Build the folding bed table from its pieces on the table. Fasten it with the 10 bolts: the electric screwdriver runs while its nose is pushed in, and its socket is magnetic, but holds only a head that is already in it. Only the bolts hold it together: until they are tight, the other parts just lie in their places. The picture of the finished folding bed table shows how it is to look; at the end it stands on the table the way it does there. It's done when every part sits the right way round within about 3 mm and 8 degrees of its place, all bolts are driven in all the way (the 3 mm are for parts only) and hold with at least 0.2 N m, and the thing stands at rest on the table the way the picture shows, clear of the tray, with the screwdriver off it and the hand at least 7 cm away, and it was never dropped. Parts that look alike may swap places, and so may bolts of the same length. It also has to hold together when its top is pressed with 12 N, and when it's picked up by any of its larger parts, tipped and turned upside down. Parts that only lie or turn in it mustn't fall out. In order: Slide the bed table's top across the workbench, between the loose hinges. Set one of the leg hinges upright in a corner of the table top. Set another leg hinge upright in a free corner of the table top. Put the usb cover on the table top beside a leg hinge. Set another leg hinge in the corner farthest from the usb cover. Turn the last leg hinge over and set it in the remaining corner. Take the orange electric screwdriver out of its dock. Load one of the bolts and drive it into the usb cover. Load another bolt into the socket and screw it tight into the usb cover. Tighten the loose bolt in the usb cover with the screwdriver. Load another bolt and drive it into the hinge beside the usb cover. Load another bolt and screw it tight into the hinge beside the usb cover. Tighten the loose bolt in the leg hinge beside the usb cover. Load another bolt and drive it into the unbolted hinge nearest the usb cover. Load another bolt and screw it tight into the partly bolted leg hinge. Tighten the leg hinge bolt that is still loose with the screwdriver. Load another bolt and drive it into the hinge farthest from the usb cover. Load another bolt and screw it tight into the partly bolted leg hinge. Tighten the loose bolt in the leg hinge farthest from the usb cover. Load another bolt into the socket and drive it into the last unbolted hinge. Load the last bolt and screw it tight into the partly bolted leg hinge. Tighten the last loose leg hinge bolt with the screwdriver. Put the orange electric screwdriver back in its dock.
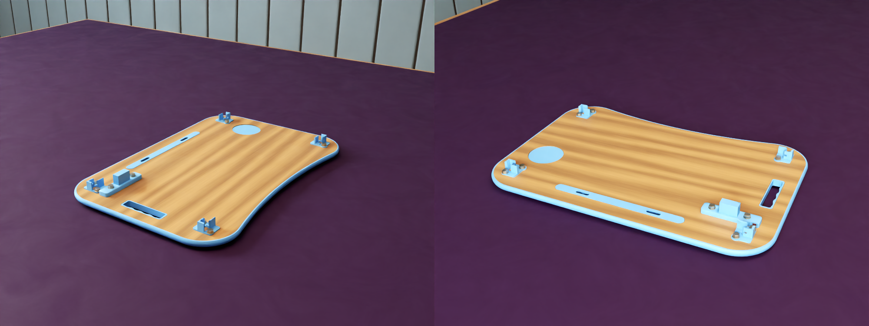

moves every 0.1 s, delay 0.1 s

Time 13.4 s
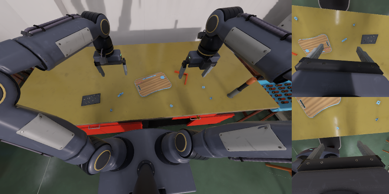C559 R556592335500600500600500508110e575532258 L457597344500600500400500492110e427532271

R500499499 L500499499
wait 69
R500500499 L500500499
R499504503500497500500 L501505501500503500500
R499509507500493500500 L502513504500507500497
R500515515500488500500 L504523510500512500500
R500521522500483500497 L507531514500518500496
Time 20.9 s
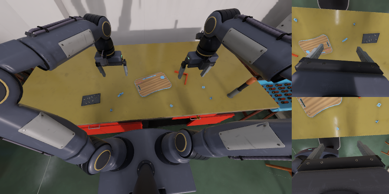C559 R556595337500600500599500515110e576532263 L458602345500600499400500499110e428532275

R500529529500478500500 L510541518500523500506
R500533533501475500500 L510547519501525500500
R498535536501473500500 L511550520501527500500
R497535536501473500500 L511549519501527499500
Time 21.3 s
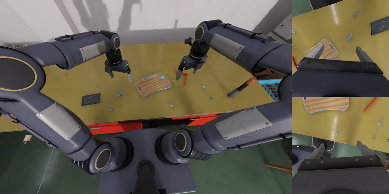C559 R556609351500600500588500548107e577535279 L462621353500600499406500534106e431537288

R497537536500473500500 L511550520501527499500
R499537536501472500500 L512551521501527500503
R500536536501472500500 L512549521500526500500
R500535535501473500500 L511548520500526500495
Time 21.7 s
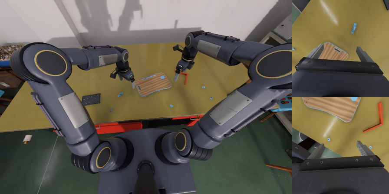C559 R556625367500600500560501580107e578543298 L468643362500600499428501569109e435548305

R498535536501473500500 L510544518501524500500
R497534535501473500497 L508537515501521500500
R498534535501473500507 L506527512501515499505
R499534536501473500500 L504517508501509499500
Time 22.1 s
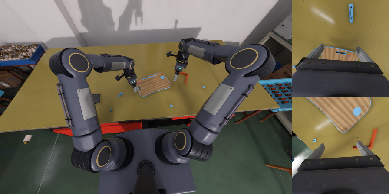C559 R555641383500600499522501598107e578557315 L472662370500600499456501590104e437560316

R499535535501473500500 L502507503501505500500
R500536535501473500500 L500502500
R500531531501476500500 L499499499500500500500
R500527527501479500500
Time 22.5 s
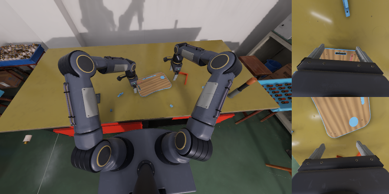C559 R555657398499600499481501598104e575574329 L473665371500600500462501593104e438561317

R500518519501486499500 L500499499
R500511512501491499500
R500505506501495500500
R500501501
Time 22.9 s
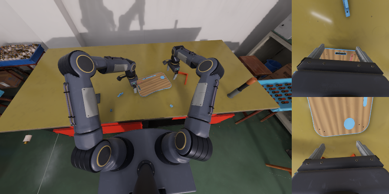C559 R556665406500600499462501592104e573583333 L473665371501600499462501592104e438561317

hold
hold
hold
hold
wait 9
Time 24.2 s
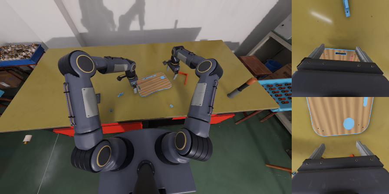C559 R556665406500600500462500592104e573583333 L473665371500600499462501592104e438561317

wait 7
R499500499 L500500499
R501509500 L502508499
R503520500 L505518499
R502526500 L506525499500501500500
R499525499 L505525500
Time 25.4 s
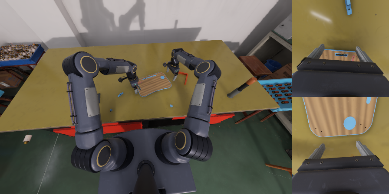C559 R556673407500600500462500592104e573587335 L475672371500600499462501593104e440565320

R495518497 L506518501
R492509496 L508510502
R491503495e500503501 L508503502
R493500495 L506500502
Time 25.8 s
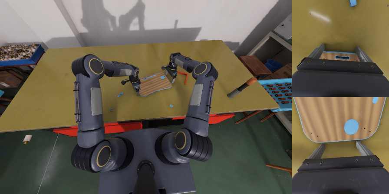C559 R554679406500600500462500592104e573589336 L478678373500600499463501593104e443569323

R496499497500501500500
L502499500
R495499495 L501499499
R495499492500501501500 L500499497501501499500
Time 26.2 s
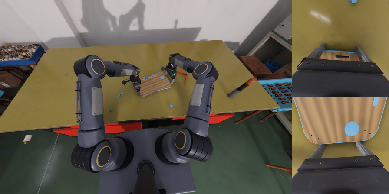C559 R554679405501600500462500593104e573589335 L478678373500600499463501593104e443570323

R494499486500502501500 L498499494501502499500
R493499480500503501500 L496499491500503499500
R492500472500505501500 L493498487500505499500
R491500464499506501500 L492498483501506499500
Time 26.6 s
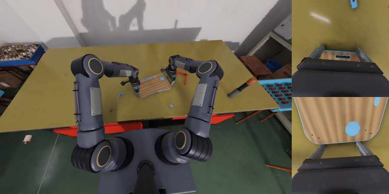C559 R552679397501600501467500594104e576582332 L475678369500600499467501594104e441567322

R489500457499507501500 L490497478501507499500
R487499452500508501500 L488497476500508499500
R485498450500509501500 L488498475500509500500
R484497450499509501500 L489498476501509500500
